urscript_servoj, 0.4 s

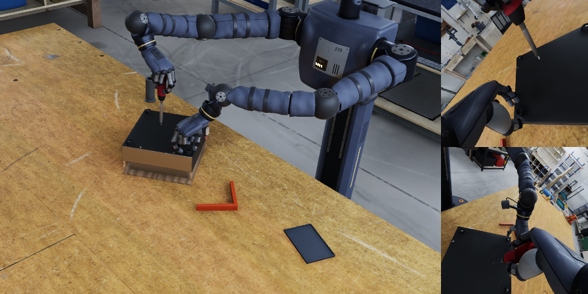R joints 88 35 -59 42 101 -107 -83, 625 -310 300, 0 -6 -100, -11 99 -6, 21, tips 15 29 124, 23 64 124, 6 66 125, -10 43 56, -22 42 51. L joints 78 -8 -85 52 58 -55 33, 636 -172 138, -1 0 -100, -83 56 1, 31, tips 15 -24 124, 24 -70 125, 6 -70 125, -10 -40 66, -21 -39 59. Torso joints 674. Base. Camera 1729 898 1152, -64 -54 -55, -68 73 6
servoj([1.5308, 0.6028, -1.0240, 0.7340, 1.7615, -1.8645, -1.4400]) # right
rq_move(198) # right
set_thumb([0.015, 0.029, 0.124]) # right
set_index([0.023, 0.064, 0.124]) # right
set_middle([0.006, 0.066, 0.125]) # right
set_ring([-0.010, 0.043, 0.056]) # right
set_little([-0.022, 0.042, 0.051]) # right
servoj([1.3667, -0.1467, -1.4912, 0.9091, 1.0152, -0.9666, 0.5687]) # left
rq_move(173) # left
set_thumb([0.015, -0.024, 0.124]) # left
set_index([0.024, -0.070, 0.125]) # left
set_middle([0.006, -0.070, 0.125]) # left
set_ring([-0.010, -0.040, 0.066]) # left
set_little([-0.021, -0.039, 0.059]) # left
set_torso([0.674])
set_base([0.000, 0.000, 0.0000])

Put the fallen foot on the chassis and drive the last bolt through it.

servoj([1.5310, 0.6051, -1.0230, 0.7424, 1.7621, -1.8630, -1.4346]) # right
rq_move(237) # right
set_thumb([0.016, 0.048, 0.118]) # right
set_index([0.022, 0.055, 0.121]) # right
set_middle([0.006, 0.057, 0.122]) # right
set_ring([-0.010, 0.044, 0.056]) # right
set_little([-0.021, 0.042, 0.052]) # right
servoj([1.3644, 0.0345, -1.4598, 1.1445, 0.9410, -0.9170, 0.6529]) # left
rq_move(218) # left
set_thumb([0.016, -0.038, 0.121]) # left
set_index([0.023, -0.063, 0.124]) # left
set_middle([0.006, -0.063, 0.123]) # left
set_ring([-0.010, -0.040, 0.063]) # left
set_little([-0.020, -0.039, 0.056]) # left
set_base([0.000, 0.000, 0.0005])
